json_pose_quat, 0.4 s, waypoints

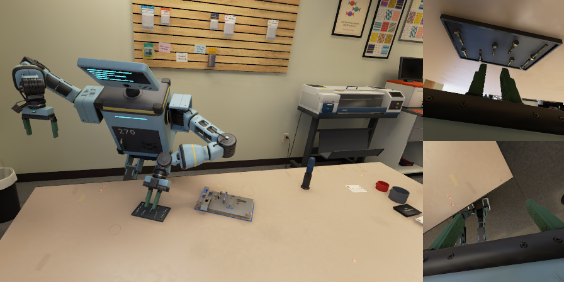R 415 -311 291, 0 0 -100, 0 -100 0, 110. L 517 202 42, 63 -14 -76, 21 98 0, 25. Base. Camera 1389 478 731, -92 -3 -38, -7 100 7
{"right": {"position": [0.415, -0.311, 0.291], "rotation": [0.001, 1.000, 0.000, 0.001], "gripper": 0.110}, "left": {"position": [0.517, 0.202, 0.042], "rotation": [0.341, 0.101, 0.934, -0.037], "gripper": 0.025}, "base": [0.000, 0.000, 0.000]}

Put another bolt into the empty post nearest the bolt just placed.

{"left": {"position": [0.492, 0.201, 0.045], "rotation": [0.342, 0.081, 0.936, -0.030]}}
